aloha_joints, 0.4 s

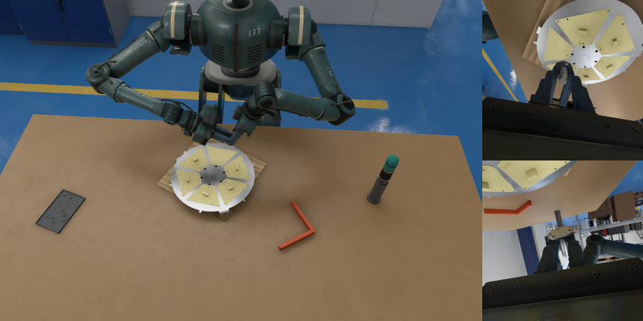R joints 69 50 -83 118 -70 29 140, 402 2 167, 8 90 -42, -100 9 0, 16. L joints 67 27 -55 110 -94 95 161, 403 19 192, -4 -42 -91, 100 -8 0, 30. Torso joints 327. Base. Camera 1258 98 1173, -60 -4 -80, -7 100 0
[1.164, 0.472, -0.959, 1.923, -1.643, 1.657, 2.813, 0.27, 1.207, 0.879, -1.444, 2.060, -1.230, 0.510, 2.449, 0.14, 0.327, 0.000, 0.000, 0.000]

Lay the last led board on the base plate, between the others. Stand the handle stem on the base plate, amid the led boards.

[1.162, 0.471, -0.961, 1.922, -1.645, 1.655, 2.812, 0.06, 1.207, 0.879, -1.444, 2.060, -1.230, 0.510, 2.449, 0.07, 0.327, 0.000, 0.000, 0.000]
